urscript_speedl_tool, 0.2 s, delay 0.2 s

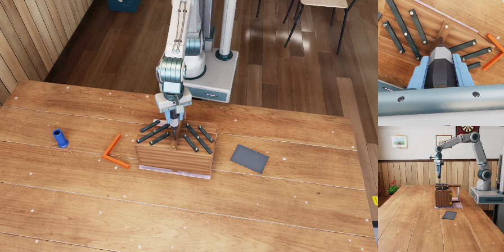R -48 849 679, -1 100 0, -94 -1 -35, 34. Base. Camera 1937, 0 80 60, 100 0 0

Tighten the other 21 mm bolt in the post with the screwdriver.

speedl(in_tool([0.000, 0.000, 0.000, 0.00, 0.00, 0.00]), a=5)
rq_move(199)
set_base([0.000, 0.000, 0.00])
